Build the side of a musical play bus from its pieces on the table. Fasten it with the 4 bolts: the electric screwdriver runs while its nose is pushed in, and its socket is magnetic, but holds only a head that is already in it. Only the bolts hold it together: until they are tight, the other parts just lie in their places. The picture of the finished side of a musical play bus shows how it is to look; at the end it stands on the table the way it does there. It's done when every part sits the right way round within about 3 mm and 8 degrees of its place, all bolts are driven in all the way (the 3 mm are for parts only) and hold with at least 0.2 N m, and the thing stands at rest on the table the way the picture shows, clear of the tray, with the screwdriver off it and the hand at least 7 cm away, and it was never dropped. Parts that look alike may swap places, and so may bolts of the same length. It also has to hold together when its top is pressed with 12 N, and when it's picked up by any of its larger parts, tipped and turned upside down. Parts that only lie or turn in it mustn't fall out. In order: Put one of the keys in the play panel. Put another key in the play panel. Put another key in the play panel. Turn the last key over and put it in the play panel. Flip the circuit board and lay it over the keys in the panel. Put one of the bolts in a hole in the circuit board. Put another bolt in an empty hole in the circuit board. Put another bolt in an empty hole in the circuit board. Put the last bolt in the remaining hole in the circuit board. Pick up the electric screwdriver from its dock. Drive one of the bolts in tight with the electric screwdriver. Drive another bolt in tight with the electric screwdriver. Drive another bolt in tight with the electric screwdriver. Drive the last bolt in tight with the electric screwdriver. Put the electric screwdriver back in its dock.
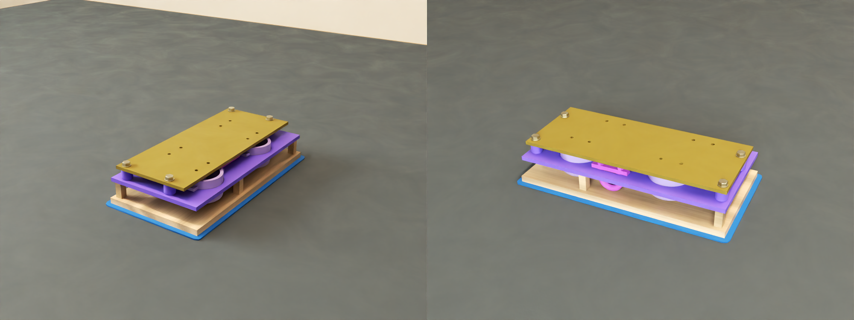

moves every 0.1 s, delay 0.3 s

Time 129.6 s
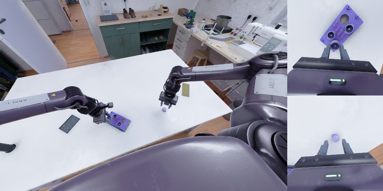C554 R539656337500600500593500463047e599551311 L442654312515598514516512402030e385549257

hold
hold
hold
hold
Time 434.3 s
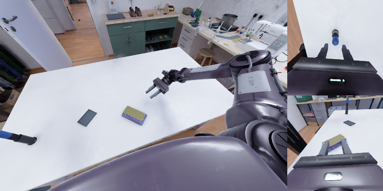C554 R507630343421531446444500583040e592554317 L327611277501600500466500594046e374534221

done
